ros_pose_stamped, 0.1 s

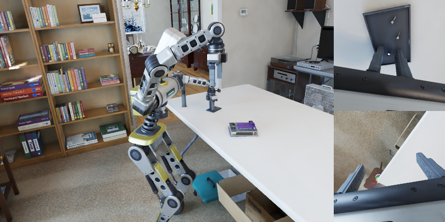R 442 -232 1277, 0 1 -100, 0 100 1, 110. L 177 650 781, 0 0 -100, 71 -71 0, 26. Base. Camera 718 -1309 1580, -41 83 -37, 91 41 -8
right_pose: {position: {x: 0.4417, y: -0.2317, z: 1.2770}, orientation: {x: 0.002, y: -1.000, z: -0.003, w: 0.001}}
right_gripper: {position: 0.1100}
left_pose: {position: {x: 0.1768, y: 0.6497, z: 0.7813}, orientation: {x: -0.924, y: -0.383, z: -0.001, w: 0.001}}
left_gripper: {position: 0.0262}
base: {forward: 0.0000, left: 0.0000, turn_left: 0.000}

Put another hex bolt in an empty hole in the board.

right_pose: {position: {x: 0.4418, y: -0.2315, z: 1.2770}, orientation: {x: 0.002, y: -1.000, z: -0.003, w: 0.001}}
left_pose: {position: {x: 0.1759, y: 0.6498, z: 0.7923}, orientation: {x: -0.924, y: -0.383, z: -0.001, w: 0.001}}
